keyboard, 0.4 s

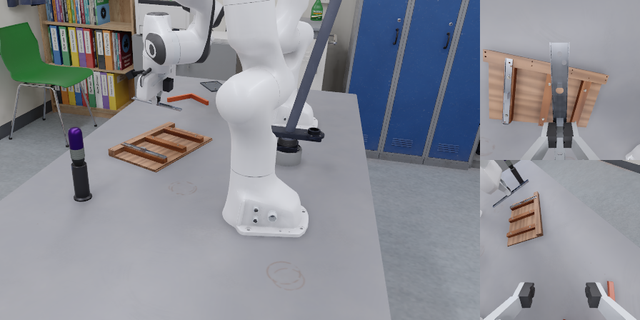R -210 429 1785, -34 67 -66, -72 26 64, 60. L -255 471 1399, -7 99 13, 32 -10 94, 7. Camera 632, 2 44 90, 100 -5 0

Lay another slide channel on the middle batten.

R> d34 f13 w84 i10 q9 j5 L> d19 f61 s26 k6 e10 l2 x7
